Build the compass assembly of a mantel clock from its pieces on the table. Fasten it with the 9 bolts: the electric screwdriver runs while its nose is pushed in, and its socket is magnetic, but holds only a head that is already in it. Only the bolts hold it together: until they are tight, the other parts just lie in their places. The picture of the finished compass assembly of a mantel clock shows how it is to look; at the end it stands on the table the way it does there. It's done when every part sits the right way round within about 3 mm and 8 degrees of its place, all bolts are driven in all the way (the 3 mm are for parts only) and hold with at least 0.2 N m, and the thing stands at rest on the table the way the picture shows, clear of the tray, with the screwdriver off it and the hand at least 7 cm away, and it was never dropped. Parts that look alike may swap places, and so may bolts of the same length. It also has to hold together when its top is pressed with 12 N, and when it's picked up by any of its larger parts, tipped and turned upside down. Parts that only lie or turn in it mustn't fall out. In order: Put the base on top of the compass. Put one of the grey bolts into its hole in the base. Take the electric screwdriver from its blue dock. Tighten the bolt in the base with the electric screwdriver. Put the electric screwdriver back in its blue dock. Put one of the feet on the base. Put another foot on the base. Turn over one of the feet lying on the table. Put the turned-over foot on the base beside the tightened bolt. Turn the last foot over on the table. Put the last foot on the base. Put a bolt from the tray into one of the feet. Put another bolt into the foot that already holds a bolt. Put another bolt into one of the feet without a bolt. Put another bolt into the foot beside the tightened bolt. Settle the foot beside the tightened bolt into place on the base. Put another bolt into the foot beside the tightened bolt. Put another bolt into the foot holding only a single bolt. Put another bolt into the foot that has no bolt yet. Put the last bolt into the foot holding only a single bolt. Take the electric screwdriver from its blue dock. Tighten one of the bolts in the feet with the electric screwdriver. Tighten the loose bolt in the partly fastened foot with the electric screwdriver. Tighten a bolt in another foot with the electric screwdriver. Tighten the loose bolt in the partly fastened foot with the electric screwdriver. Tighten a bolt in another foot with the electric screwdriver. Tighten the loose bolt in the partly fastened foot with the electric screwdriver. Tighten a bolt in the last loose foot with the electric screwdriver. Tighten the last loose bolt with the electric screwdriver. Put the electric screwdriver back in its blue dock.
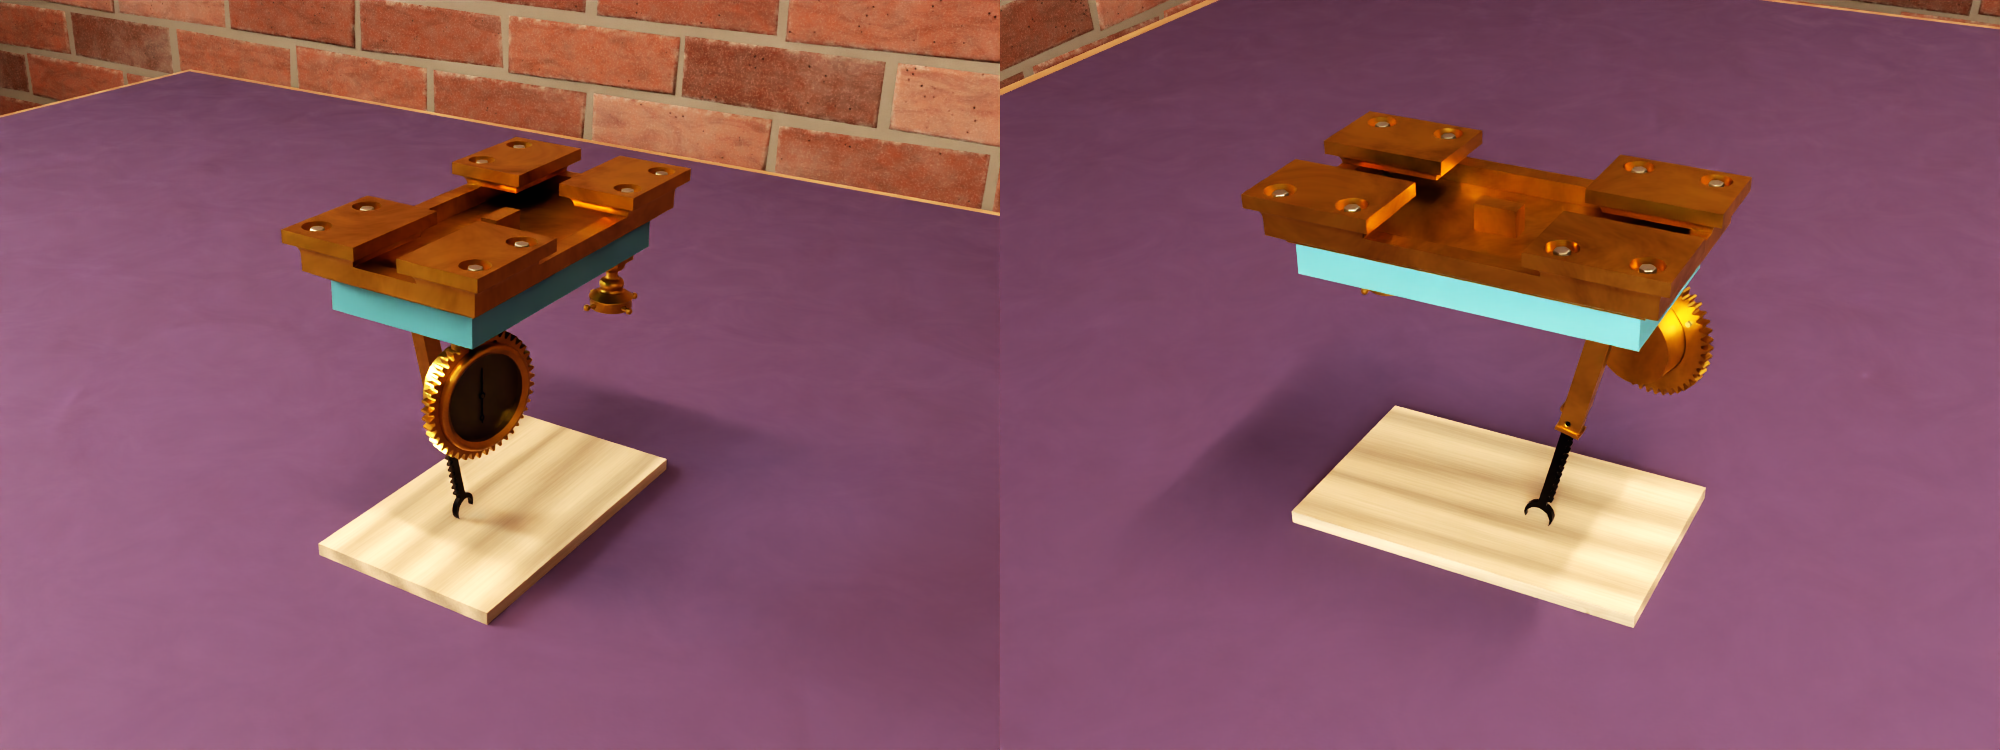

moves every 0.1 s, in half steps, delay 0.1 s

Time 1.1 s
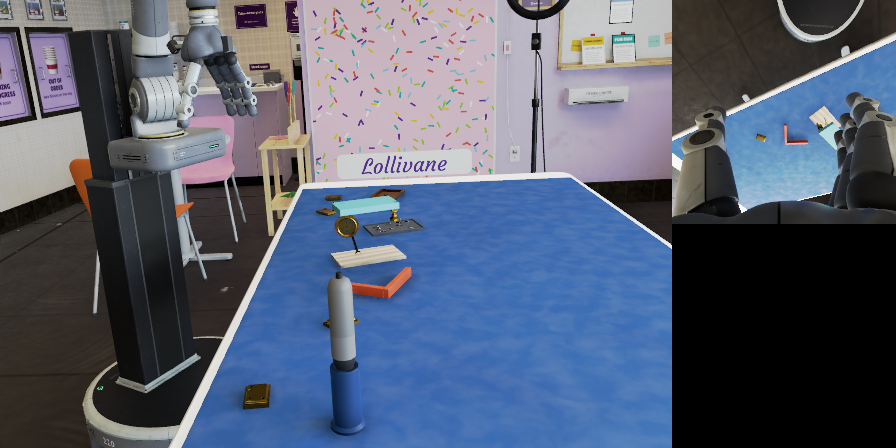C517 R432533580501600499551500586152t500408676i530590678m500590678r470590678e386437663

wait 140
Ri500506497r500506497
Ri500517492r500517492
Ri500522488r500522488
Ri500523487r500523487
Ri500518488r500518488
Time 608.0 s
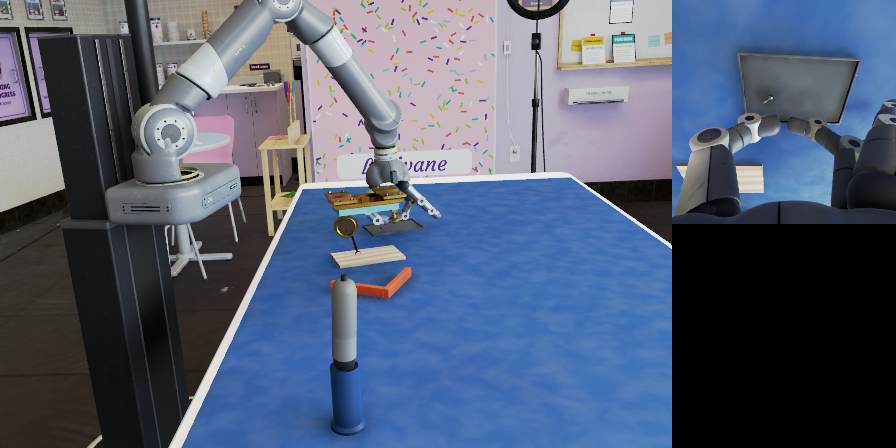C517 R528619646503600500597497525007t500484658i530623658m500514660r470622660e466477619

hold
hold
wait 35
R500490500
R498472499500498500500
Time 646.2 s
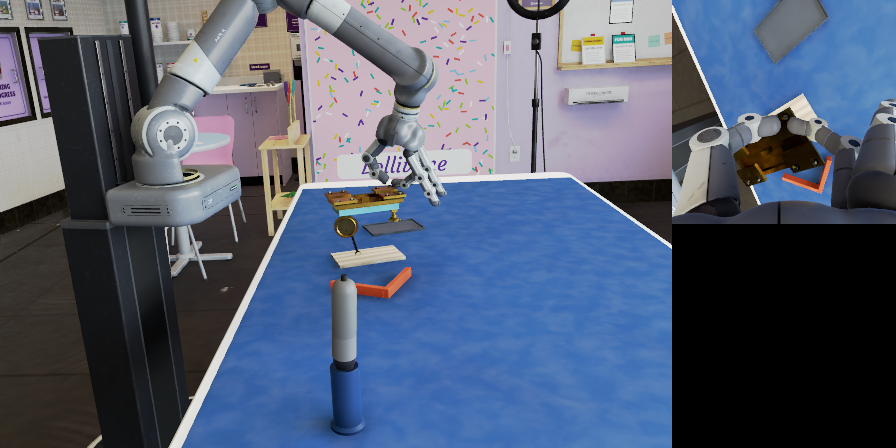C517 R526585613478594525587531462007t500484658i530622659m500514660r470625657e458469614

hold
hold
hold
hold
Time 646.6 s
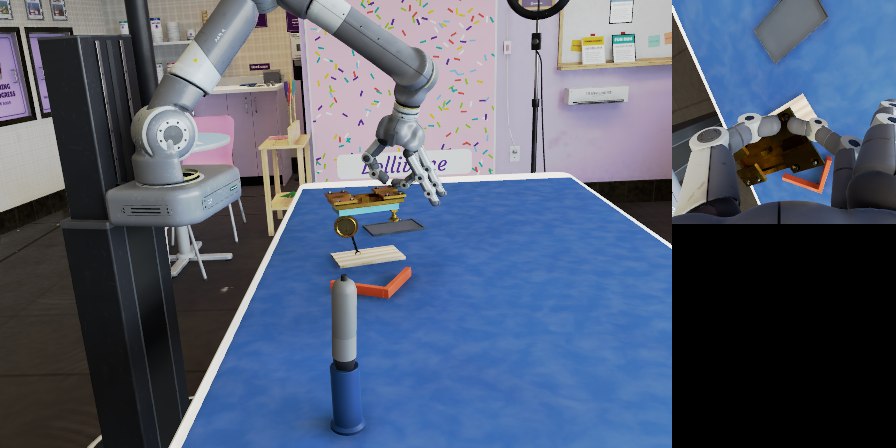C517 R526585613478594525587531462007t500484658i530622659m500514660r470625657e458469614

hold
hold
hold
hold
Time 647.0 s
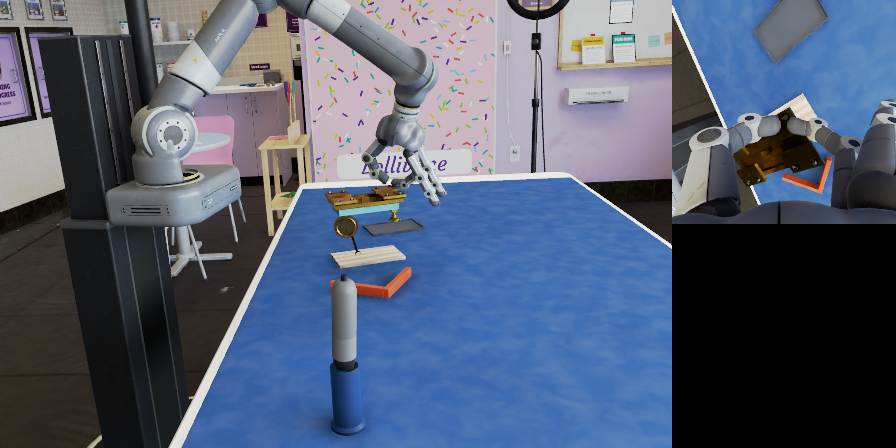C517 R526585613478594525587531462007t500484658i530622659m500514660r470625657e458469614

hold
hold
hold
hold
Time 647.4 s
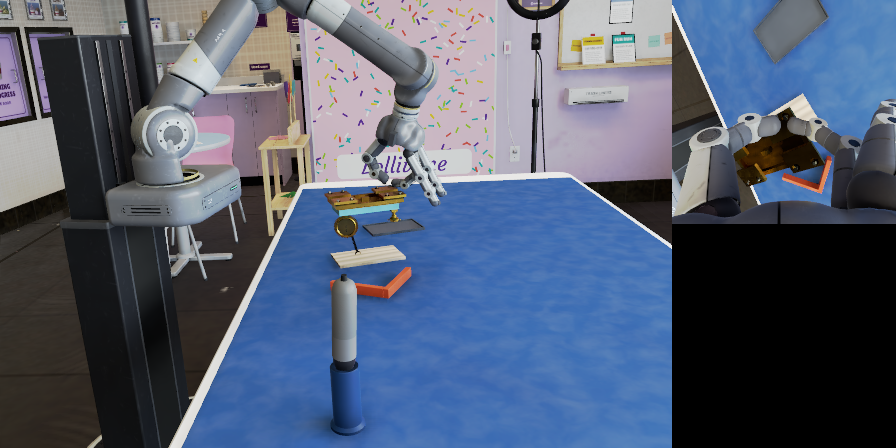C517 R526585613478594525587531462007t500484658i530622659m500514660r470625657e458469614

R500494500
R500476500
R499462488498498499500t500498500m500502500
R495462460498494499500
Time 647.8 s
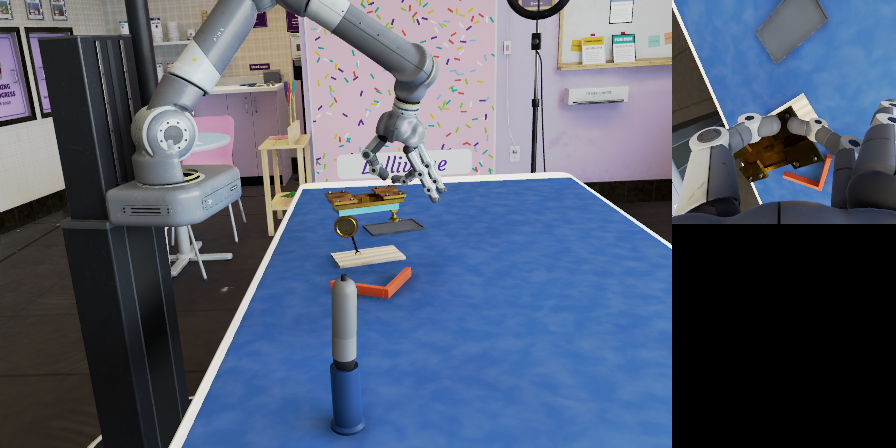C517 R526581612478595524588530463008t500483658i530622659m500515660r470625657e456467612

R490470431499488497500t500495500m500505500
R486478407497486496500e490490469
R482484397495484497500t500494500m500506500
R483488395495482497500t500495500
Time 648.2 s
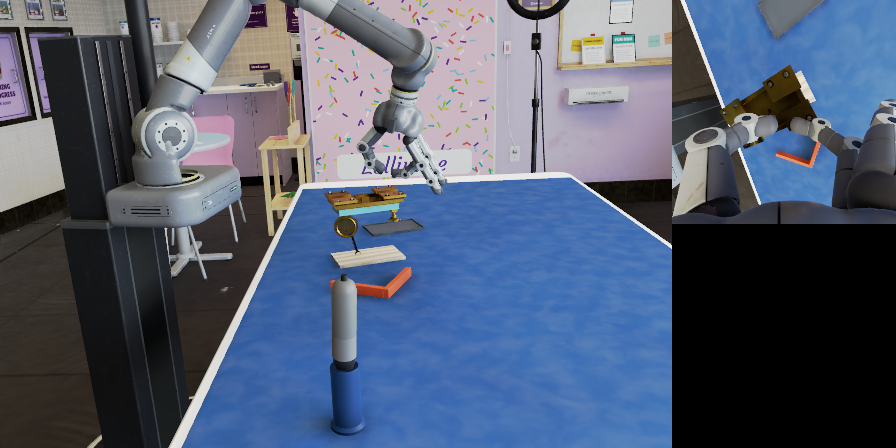C517 R523575593478596520592527471017t500479658i530622659m500519660r470625657e454464606

R486490394495482496500t500494500m500505500
R485488396495484496500t500495500m500505500
R483486395495484497500t500495500m500505500
R481490394496484498500t500495500m500505500
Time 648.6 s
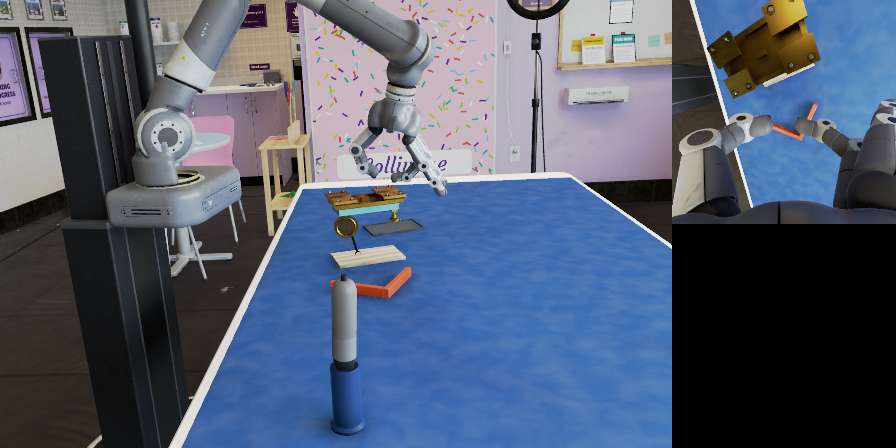C517 R519573569479597514596523483029t500473658i530622659m500525660r470625657e454462597

R483492395497484496500t500495500m500504500e505500471
R481492398495482496500t500494501m500505500
R480490400495482496500t500495500m500504500
R486490394495484496500t500494501m500506501
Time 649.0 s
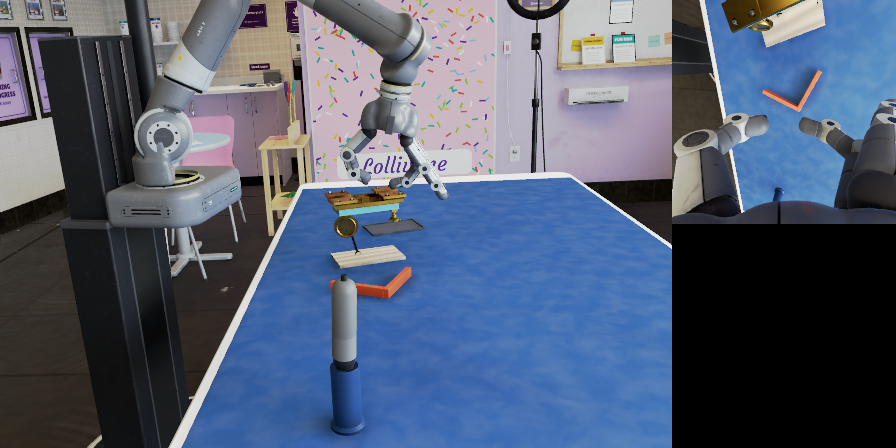C517 R515570543481598510598519497041t500467658i530622659m500531660r470625657e454462590

R488492388496484494500m500504500
R486494389496484494500t500495503m500505504
R484492393496484494500t500495505m500505505e514512465
R486490394495484496500
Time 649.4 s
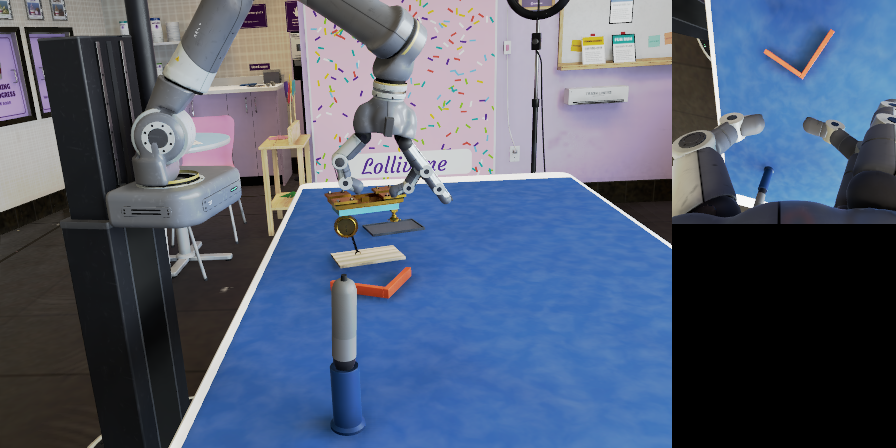C517 R512569522484599506599515508051t500462660i530622659m500537663r470625657e457464580

R485490396495482496500
R479492399498482495500t500500501
R474492400499484493500m500500501
R476488396496484494500
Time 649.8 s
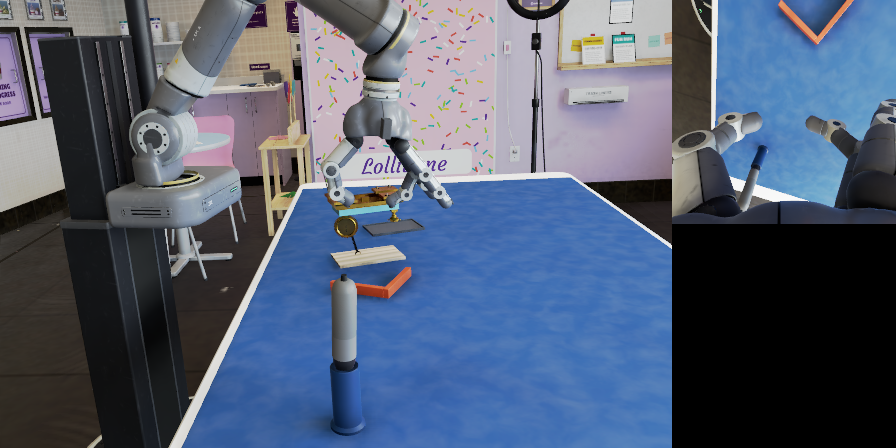C517 R508567499488599503597512521055t500460664i530622659m500539666r470625657e459467570

R477486394496484494500t500499500
R479488395498484495500
R481490394499484493500e508526440
R485490396499482493500
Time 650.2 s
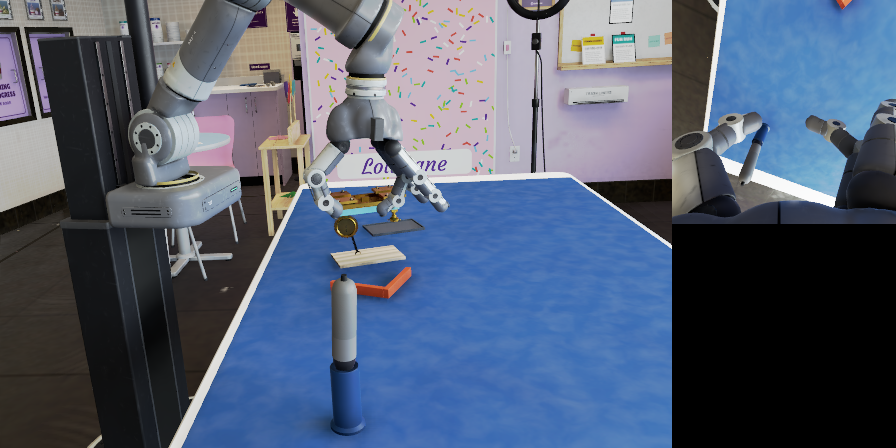C517 R503564472492600501594507535056t500459664i530622659m500539666r470625657e460472556

R484490398498482495500
R481490394498484495500
R482490392499484493500
R486490394499484493500
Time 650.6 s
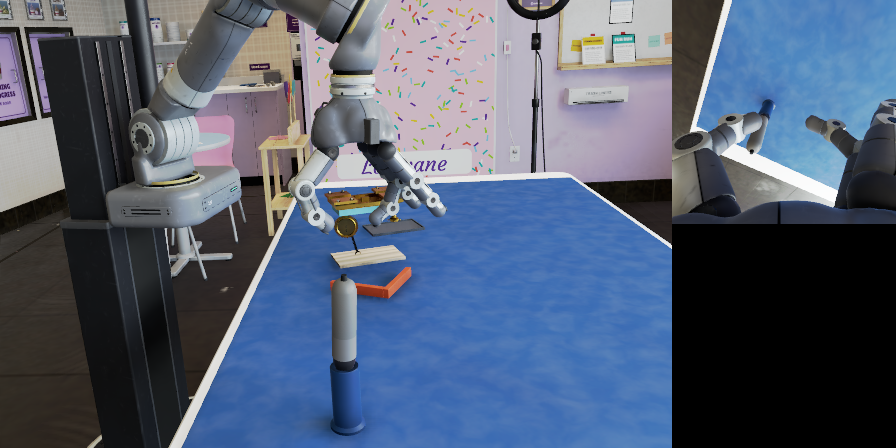C517 R500562452495600500589504545056t500459664i530622659m500539666r470625657e459481539

R490490398499484493500
R488490408499486493500
R487492419498488495500
R492496452497492496500
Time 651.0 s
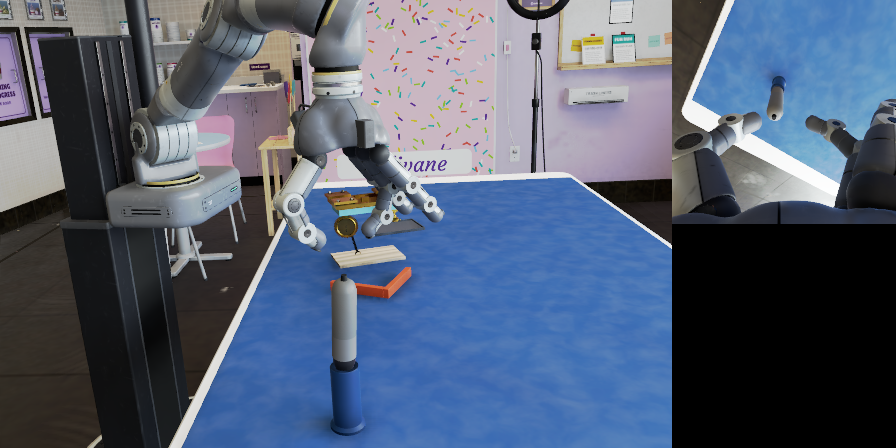C517 R497560431499600500583501555056t500459664i530622659m500539666r470625657e455496520

R499500484
hold
hold
hold
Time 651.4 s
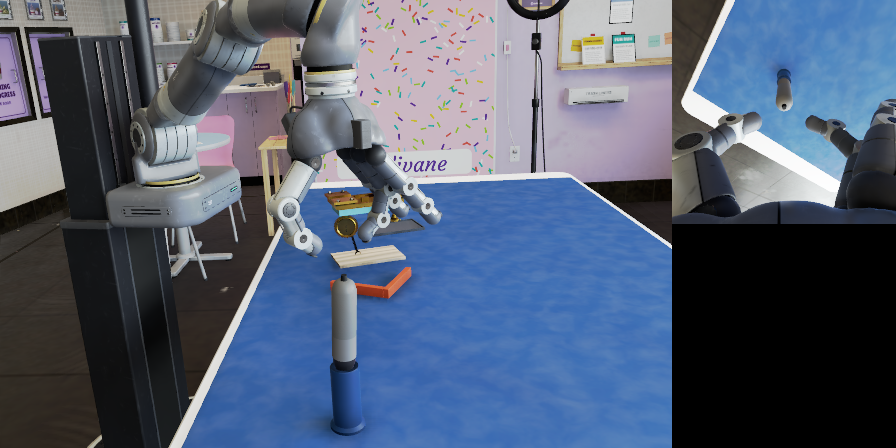C517 R497560429500600499583500556056t500459664i530622659m500539666r470625657e455498518

Rt500496504i500501499m500504503
Rt500482511i500492506m500517510
Rt500464514i500479514m500536513
Rt500456509i500478514m500544509
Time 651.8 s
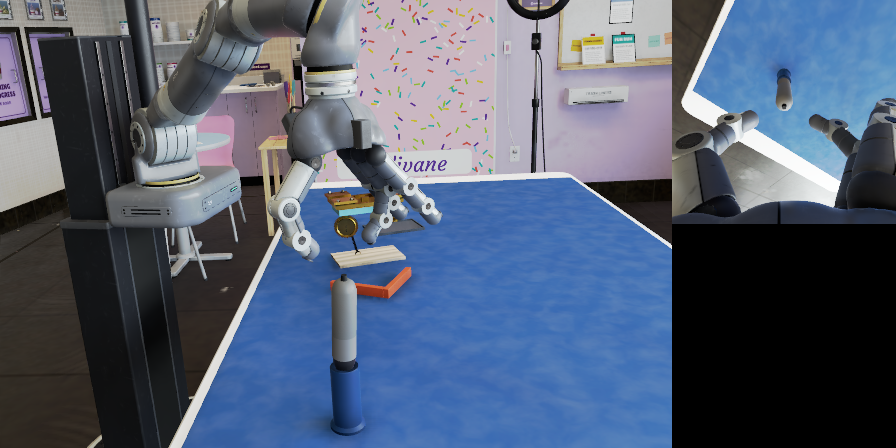C517 R497560429500600499583500556089t500444674i530611668m500556676r470625657e455497518

Rt500467503i500479510m500530503
hold
Rm500507498
Rt500494499m500505499
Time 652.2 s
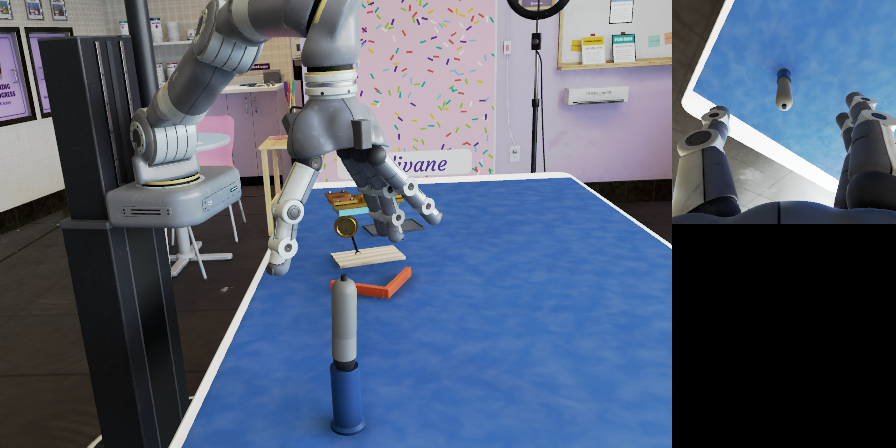C517 R497560429500600499583500556152t500411677i530589679m500586679r470625657e455497518

Rt500496499
hold
hold
hold
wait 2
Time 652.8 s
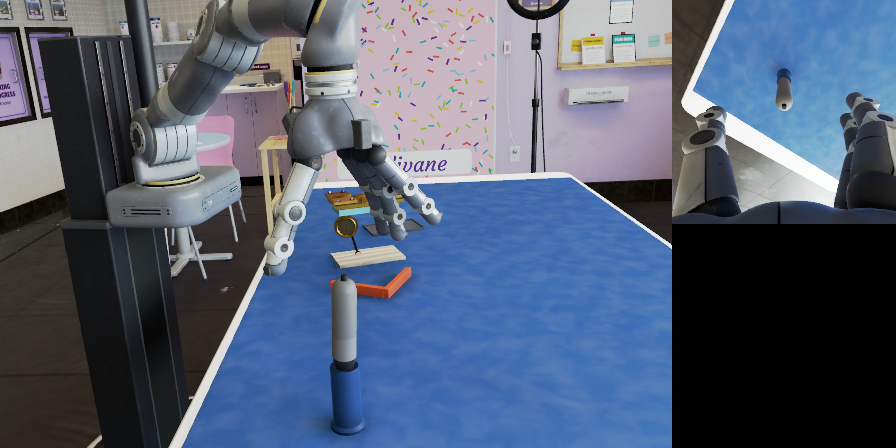C517 R497560429500600499583500556152t500408676i530590678m500591678r470625657e455497518

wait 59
Rt500504500i500496500m500496500
R501508498502500501500t500503501i500497501m500497501
R501518498504500502500t500509504i500492503m500492503r500496503
R503530495504500502500t500517505i500486504m500486504r500493506
R503536493505500503500t500520505i500484504m500484504r500493506
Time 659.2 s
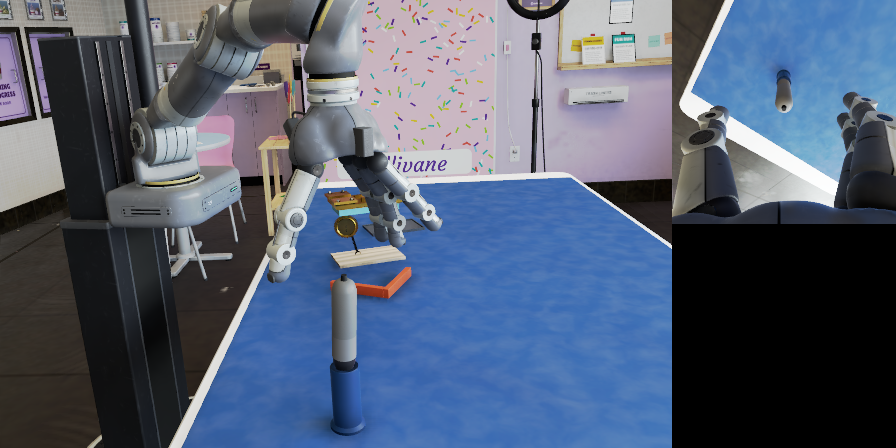C517 R498564428499600501583500556144t500416679i530582681m500583681r470621660e455501516

R502536492505500504500t500520504i500485503m500485503r500492506
R502538492505500504500r500492506
R503538493505500503500t500510500i500493500m500493500r500492506
R504540491505500503500r500492505
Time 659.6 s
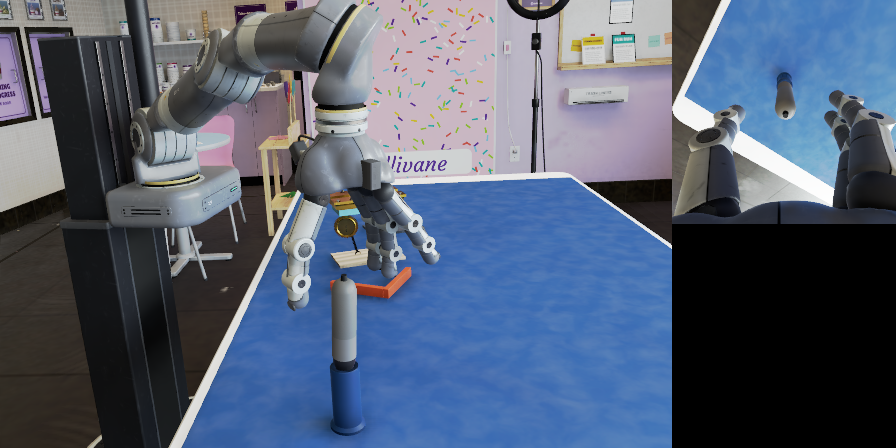C517 R498572427496600505583500556110t500434683i530567683m500568684r470612667e455513510

R502540492504500502500t500507498i500494499m500494499r500492505
R499540497502500501500t500507497i500494498m500494498r500492505
R498540504502500501500t500509497i500492498m500492498r500492505
R497544505t500509497i500492498m500492498r500492505
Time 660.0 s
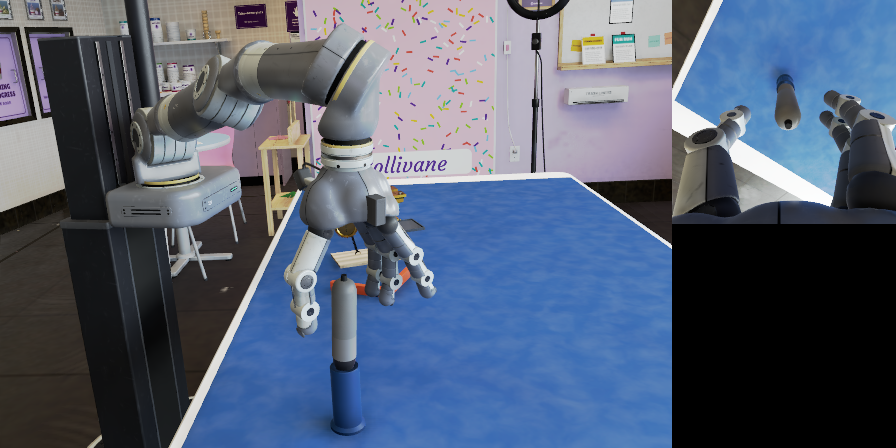C517 R498581426495600507583500556093t500443680i530559681m500559682r470603673e455520507

R498548504t500512496i500489497m500489497r500495502
R499542506t500511496i500489497m500489497
R500534504t500514496i500486497m500486497
R499522502t500523494i500477496m500478496r500498501
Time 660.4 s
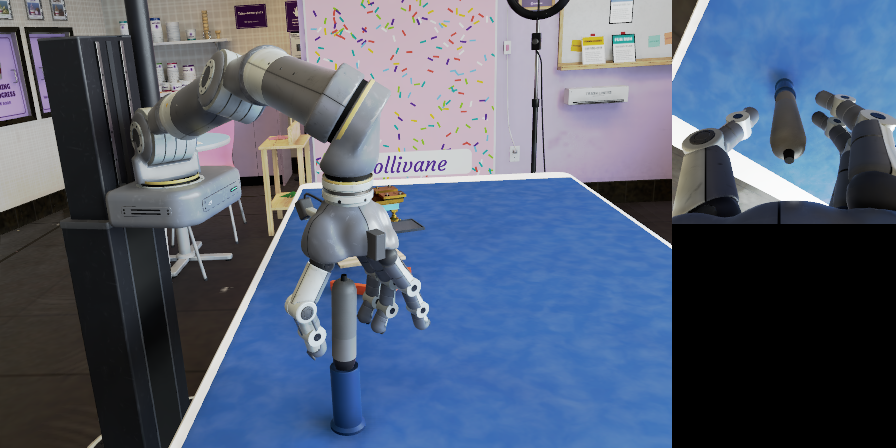C517 R498591427495600507583500556067t500456676i530546678m500546678r470598675e457517510

R498510499t500524494i500477496m500477496r500496501
Rt500522494i500480496m500480496
Rt500489503i500507502m500507502r500522487
Rt500489504i500507503m500507503r500524486
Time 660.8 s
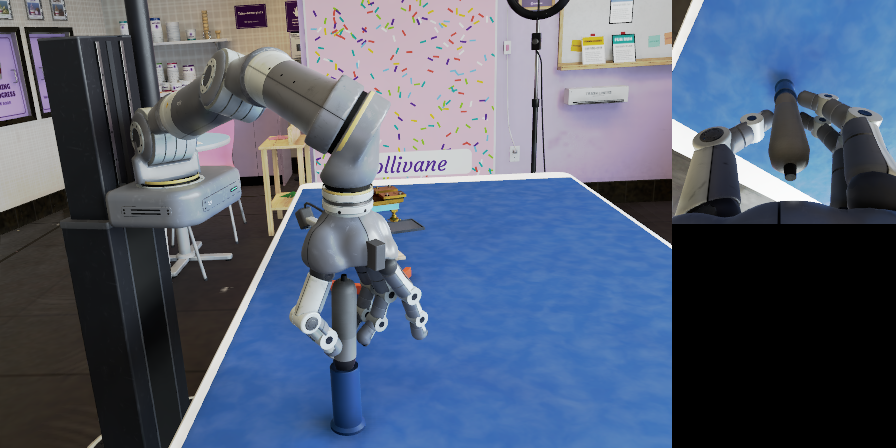C517 R498592427495600507583500556026t500477672i530525675m500526675r470598675e457517510

Rt500487505m500508504r500519488
Rt500501502i500498501m500497501r500512490
hold
Rt500505500i500496501m500494500r500511491
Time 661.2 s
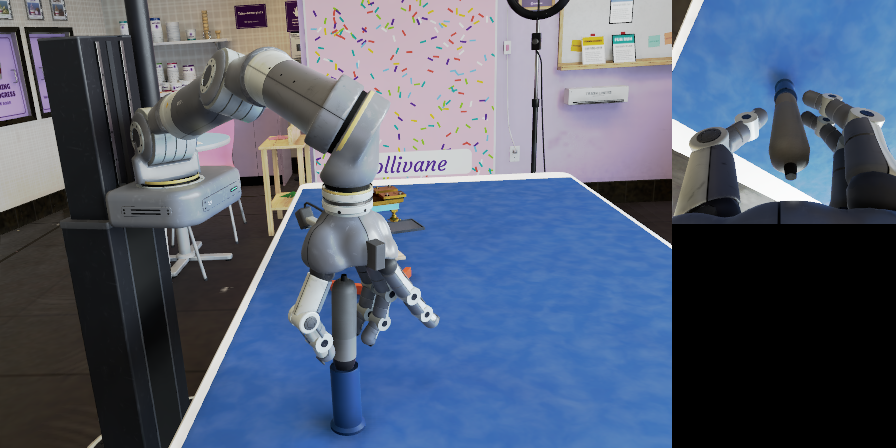C517 R498592427495600507583500556041t500467676i530531678m500531678r470618663e457517510

Rt500506500i500496501m500494500
Rt500506500i500495500m500495500
Rt500506500i500494500m500494500
Rt500506500i500494500m500494500
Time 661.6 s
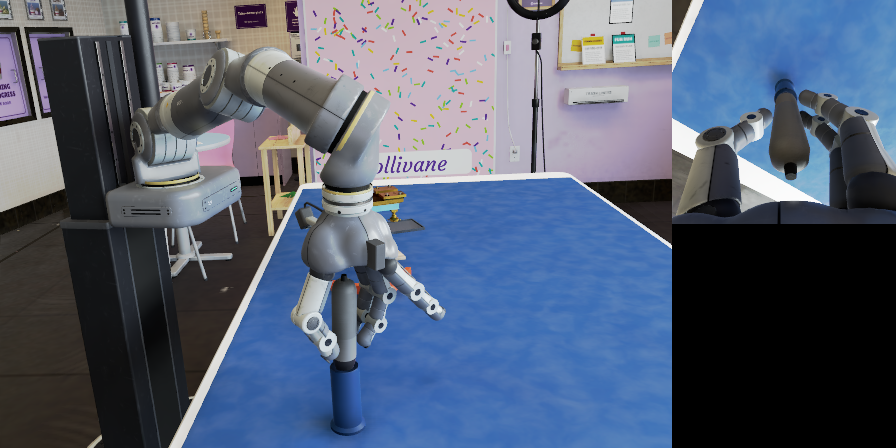C517 R498592427495600507583500556027t500474676i530525678m500525678r470625657e457517510

Rt500506500i500495500m500494500
Rt500506500i500494500m500500499
Rt500501500i500494500
Ri500494500m500500499
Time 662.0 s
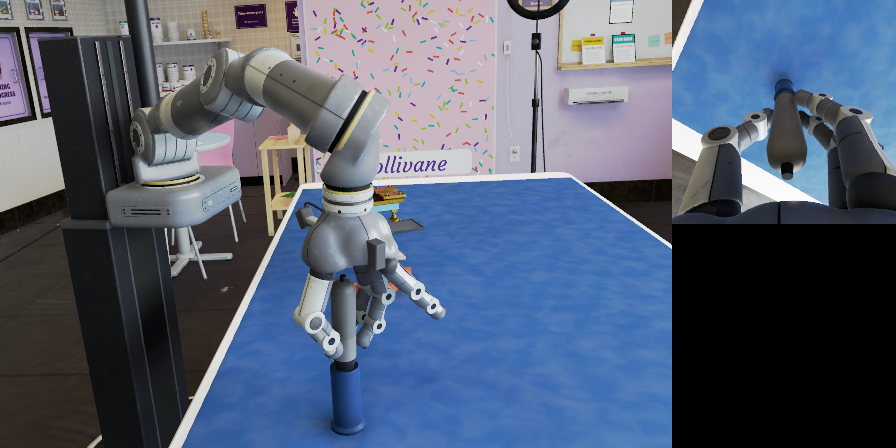C517 R498592427495600507583500556024t500478677i530520679m500525678r470625657e457517510

Rt500506498i500496499m500494499r500499500
Rt500516494i500491496m500487497r500496503
Rt500524490i500484493m500481494r500493506
Rt500525489i500482492m500480493r500493506
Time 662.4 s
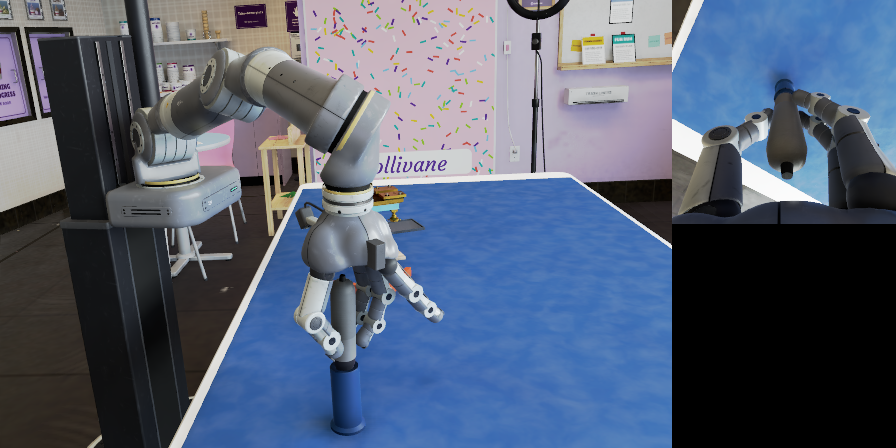C517 R498592427495600507583500556020t500479676i530519678m500523678r470617663e457517510

Rr500494505
R500492500m500480493r500495504
R503482499r500495503
R502466496
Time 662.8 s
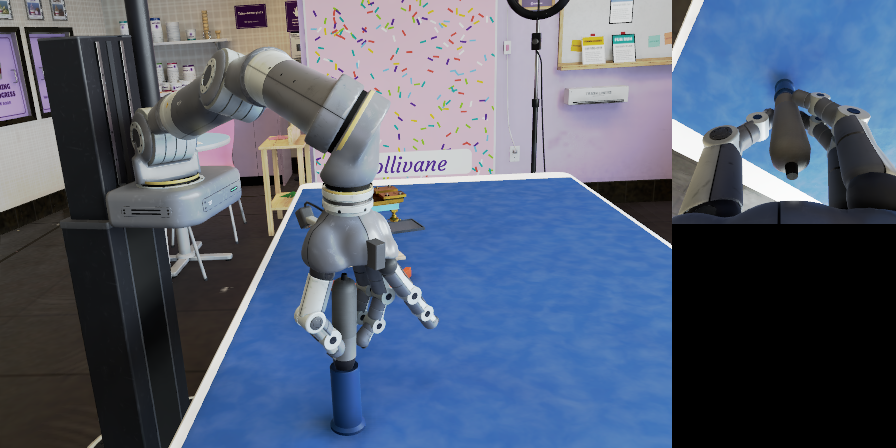C517 R498591427495600507583500556019t500480676i530518678m500523678r470610669e457517510

R500450500498500499500r500498501
R499434502496500498500
R500420504494500495500e502450523
R499412506492500494500
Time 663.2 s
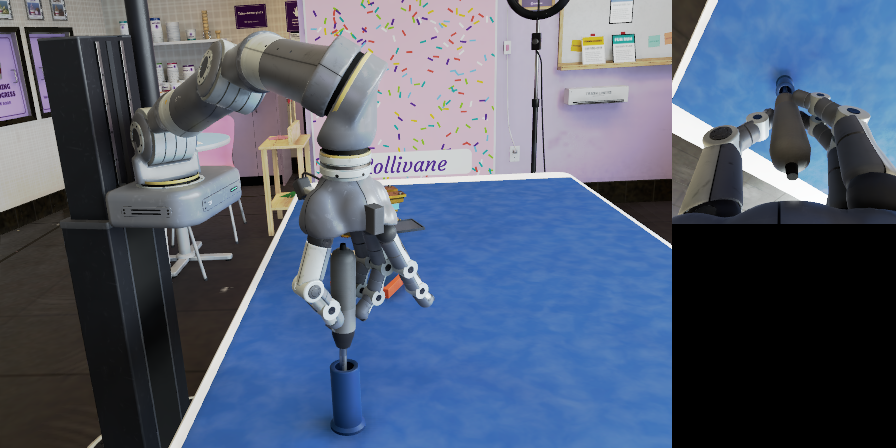C517 R498577427497600504583500556019t500480676i530518678m500523678r470603673e456510512

R498410510492500494500
R502426529494500495500
R510454560
R517474587
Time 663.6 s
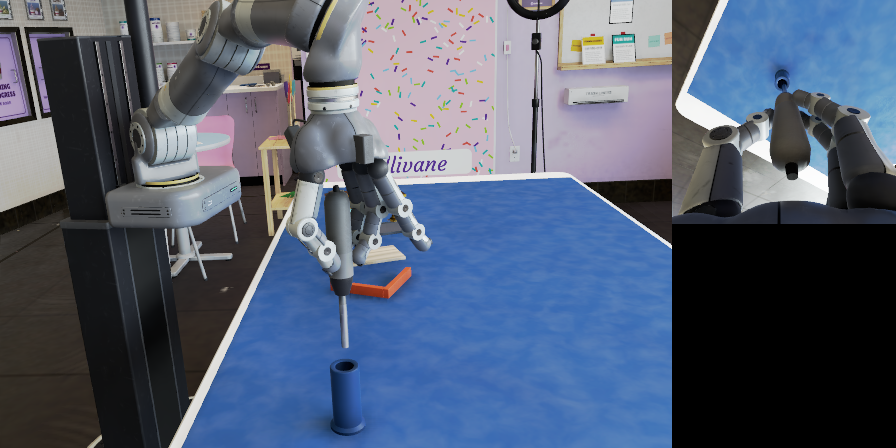C517 R499562433501600499583499556019t500480676i530518678m500523678r470603673e456493523

R518482599
R518484603m500479492
R518484603
R518484603
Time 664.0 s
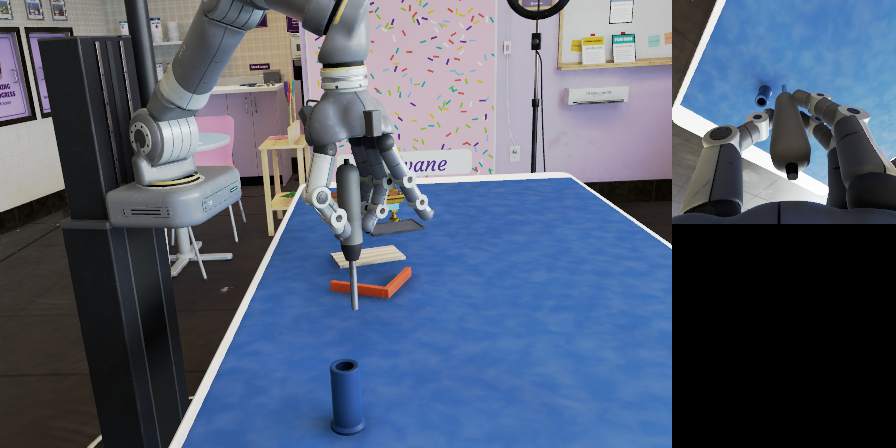C517 R503559456501600499583500556019t500480676i530518678m500523678r470603673e456476542

R517484601
R516484602e487458571
R515484604
R515486604
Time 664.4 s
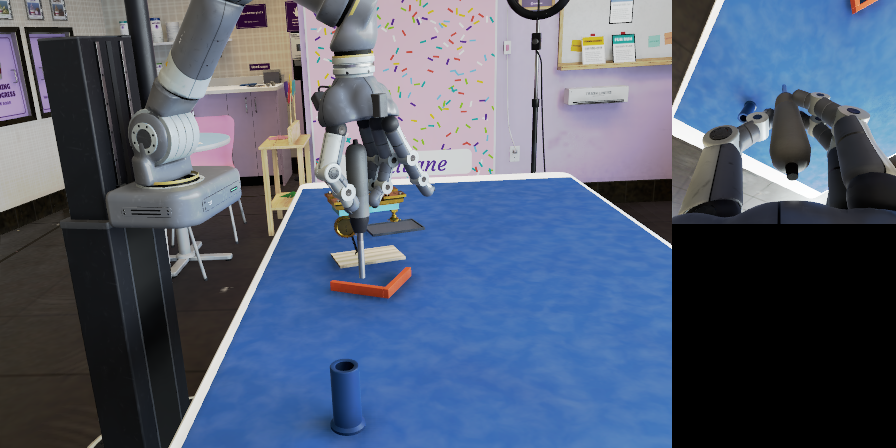C517 R506556479501600499583500556019t500480676i530518678m500523678r470603673e452465559

R517488601
R519488602
R518486603t500522490
R517484605
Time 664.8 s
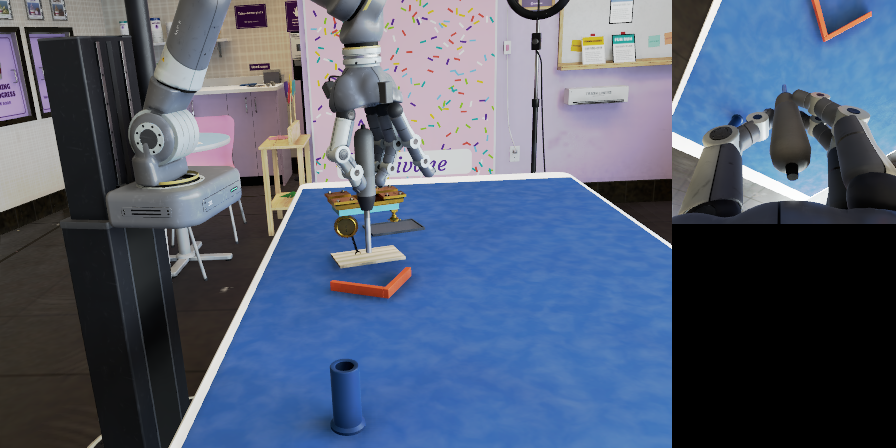C517 R510554501501600499583500556019t500480676i530518678m500523678r470603673e444458571

R518484608
R520486609
R521486605
R521484601
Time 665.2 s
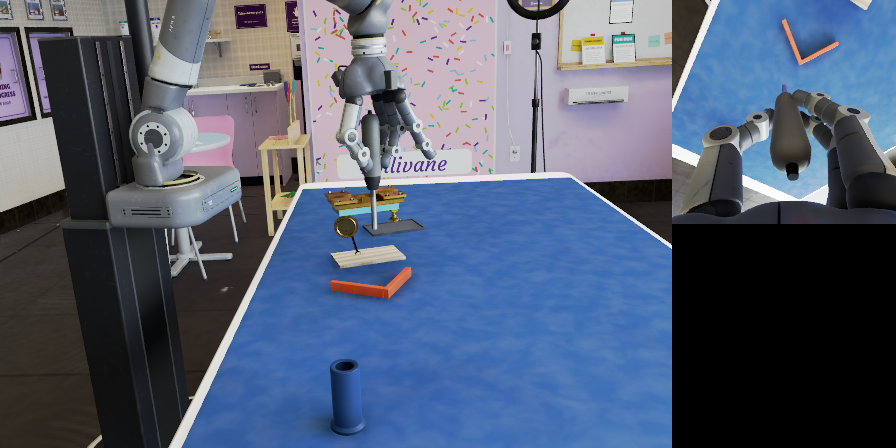C517 R514551525501600499583500556019t500480676i530518678m500523678r470603673e436454579

R520484602
R515484604i500482492
R510486606
R509486604
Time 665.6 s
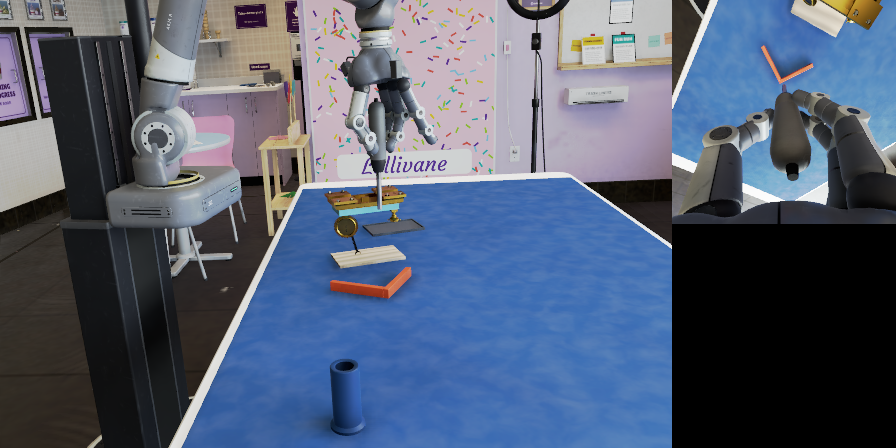C517 R518548548501600499583500556019t500480676i530518678m500523678r470603673e429451584

R513488603
R520490604
R523490601
R521488601
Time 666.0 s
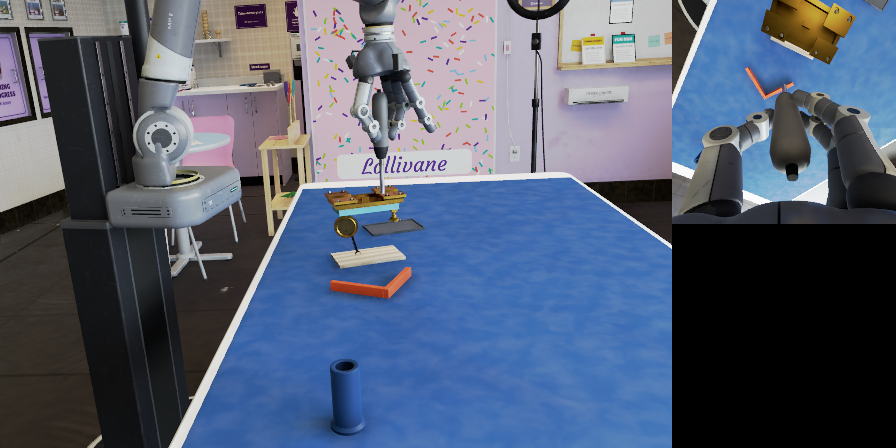C517 R522546571501600499583500556019t500480676i530518678m500523678r470603673e428451587

R518488599e506502525
R512496578503500499500
R506514545
R501518512
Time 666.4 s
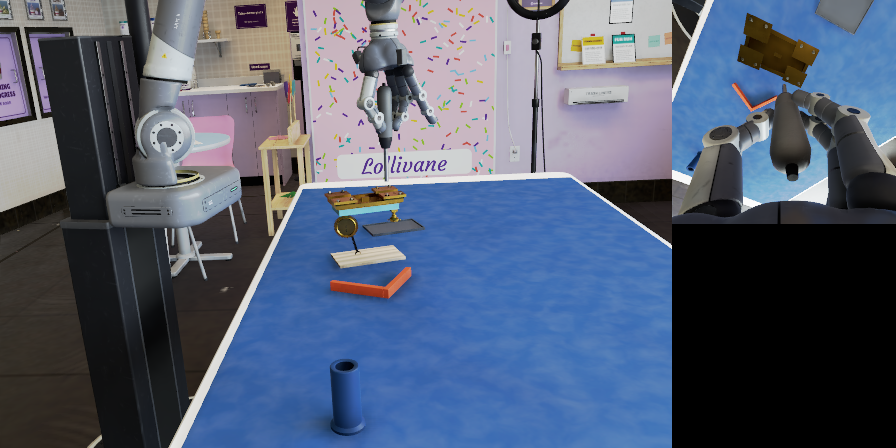C517 R525547588501600500583500556019t500480676i530518678m500523678r470603673e429451591

R500508500
Ri500482493
hold
hold
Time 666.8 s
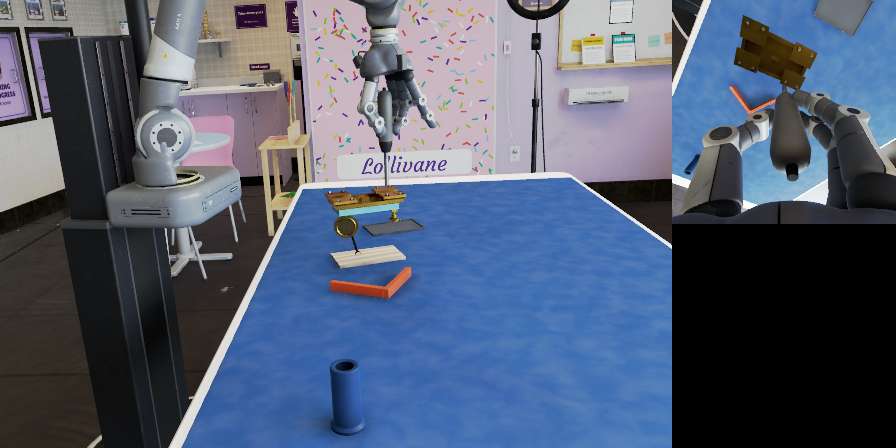C517 R525547588501600500583499556019t500480676i530518678m500523678r470603673e429451591

hold
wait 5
R500500500t500522491
R500502500m500478492
R499504502
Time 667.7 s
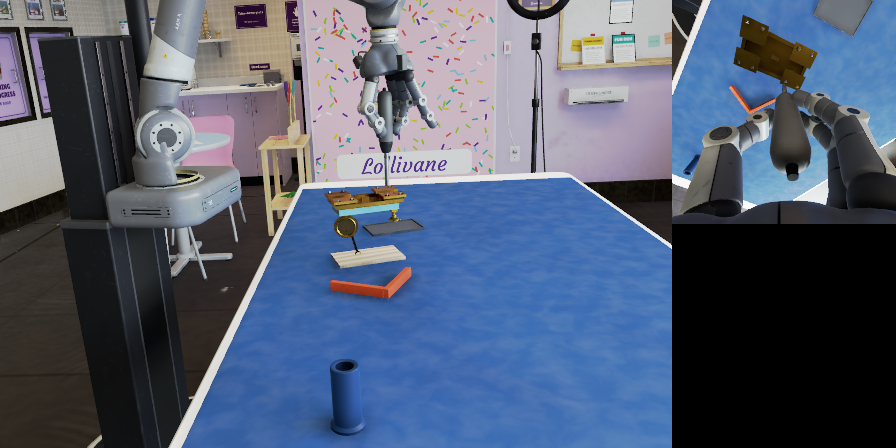C517 R525548588501600500583499556019t500480676i530518678m500522678r470603673e429451591

R499506502503500499500
R498508504
R499510502
R498512504
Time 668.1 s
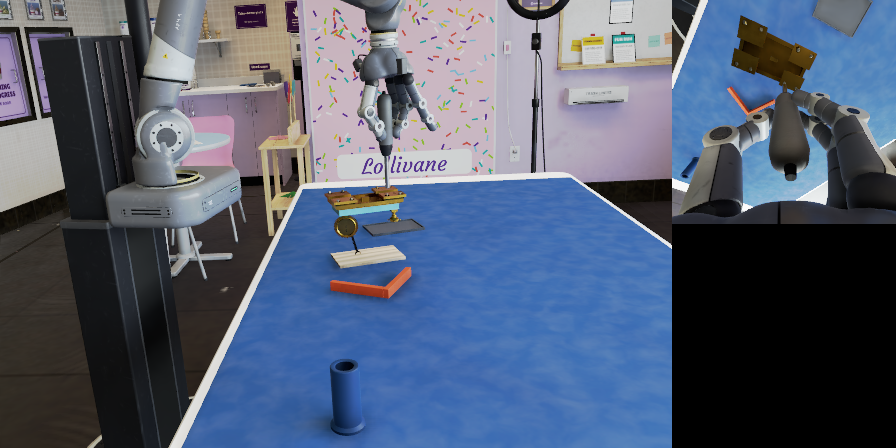C517 R524550589501600501583498556019t500480676i530518678m500522678r470603673e430451591

R499510502
R500508500
R502506501
R502506501
